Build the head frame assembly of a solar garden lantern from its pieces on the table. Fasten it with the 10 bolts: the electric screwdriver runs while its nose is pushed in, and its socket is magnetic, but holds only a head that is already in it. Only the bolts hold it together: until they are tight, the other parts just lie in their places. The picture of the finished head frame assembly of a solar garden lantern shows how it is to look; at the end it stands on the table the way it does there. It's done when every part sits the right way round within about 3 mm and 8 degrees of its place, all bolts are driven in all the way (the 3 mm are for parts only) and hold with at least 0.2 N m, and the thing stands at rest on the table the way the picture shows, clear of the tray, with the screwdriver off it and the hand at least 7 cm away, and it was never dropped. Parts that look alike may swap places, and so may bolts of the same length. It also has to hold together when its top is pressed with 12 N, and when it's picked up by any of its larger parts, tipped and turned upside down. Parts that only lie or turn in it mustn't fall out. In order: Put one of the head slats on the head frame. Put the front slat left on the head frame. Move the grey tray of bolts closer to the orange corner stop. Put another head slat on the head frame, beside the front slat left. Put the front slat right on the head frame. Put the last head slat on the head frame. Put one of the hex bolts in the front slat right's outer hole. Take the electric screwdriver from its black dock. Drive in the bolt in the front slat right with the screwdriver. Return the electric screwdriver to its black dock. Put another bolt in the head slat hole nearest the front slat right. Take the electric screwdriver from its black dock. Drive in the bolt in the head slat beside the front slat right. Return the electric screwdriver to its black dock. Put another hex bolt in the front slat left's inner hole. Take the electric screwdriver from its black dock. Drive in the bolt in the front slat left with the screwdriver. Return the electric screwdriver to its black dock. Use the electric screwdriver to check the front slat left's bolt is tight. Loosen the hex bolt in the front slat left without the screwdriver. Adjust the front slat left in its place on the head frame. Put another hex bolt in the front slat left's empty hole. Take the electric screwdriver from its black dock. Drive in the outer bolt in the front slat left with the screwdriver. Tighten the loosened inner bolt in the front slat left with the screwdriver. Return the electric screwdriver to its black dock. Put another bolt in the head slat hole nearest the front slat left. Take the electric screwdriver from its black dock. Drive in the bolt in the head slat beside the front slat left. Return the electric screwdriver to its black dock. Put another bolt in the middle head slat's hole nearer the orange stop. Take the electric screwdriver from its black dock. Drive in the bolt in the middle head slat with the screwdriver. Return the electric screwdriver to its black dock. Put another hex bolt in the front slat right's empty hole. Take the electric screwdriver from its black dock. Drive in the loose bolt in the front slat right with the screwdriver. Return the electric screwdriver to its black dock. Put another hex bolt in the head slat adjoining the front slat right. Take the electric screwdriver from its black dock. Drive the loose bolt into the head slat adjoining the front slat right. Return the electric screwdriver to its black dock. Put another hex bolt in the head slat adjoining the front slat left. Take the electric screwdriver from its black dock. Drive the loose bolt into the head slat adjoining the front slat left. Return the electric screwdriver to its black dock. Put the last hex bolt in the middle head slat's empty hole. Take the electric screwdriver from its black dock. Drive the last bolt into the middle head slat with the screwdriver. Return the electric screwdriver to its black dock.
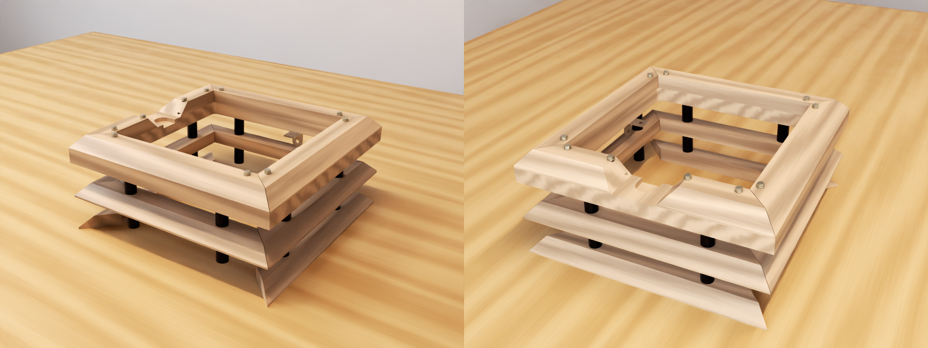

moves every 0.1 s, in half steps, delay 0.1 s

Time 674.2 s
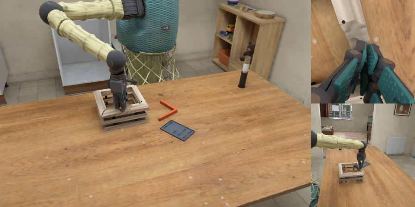C533 R460676514502600498482499402005e369588587

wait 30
R500556500
hold
hold
hold
hold
hold
hold
hold
hold
hold
hold
hold
hold
hold
hold
R499552498
R499546498
R499538498
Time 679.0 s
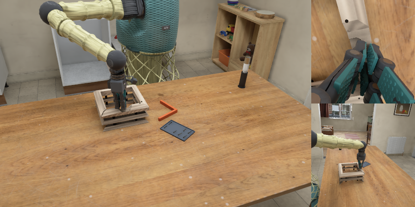C533 R460676514502600499485499401005e369588587

R499532498
R499524498
R499518498
R500512500
R500508500
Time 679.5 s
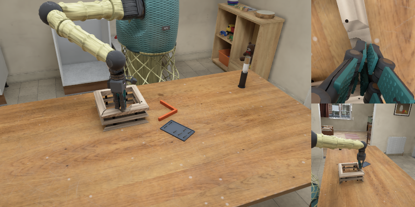C533 R460676514503600499485500401005e369588588

R500504500
R498502501499496496500
R500502503500482497500
R499502506500468497500e494510502
R501502507500462500500
